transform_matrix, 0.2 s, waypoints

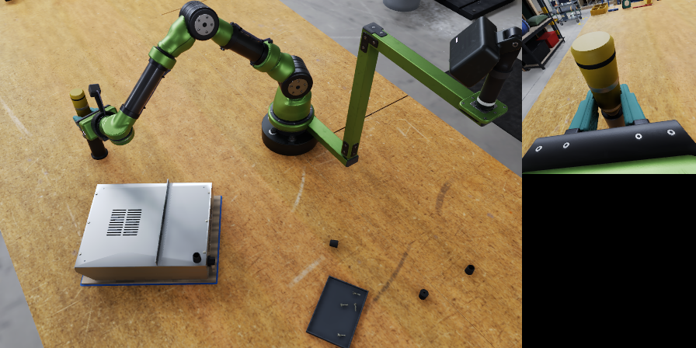R 501 -248 143, 16 -90 -41, -98 -18 0, 36. Camera 634 804 997, -36 -55 -75, -83 56 -1
matrix: 0.067 -0.985 0.162 0.501 -0.402 -0.175 -0.899 -0.248 0.913 -0.005 -0.408 0.143; gripper: 0.036

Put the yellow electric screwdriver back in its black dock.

matrix: 0.066 -0.984 0.164 0.502 -0.401 -0.177 -0.899 -0.249 0.914 -0.007 -0.406 0.142; gripper: 0.000
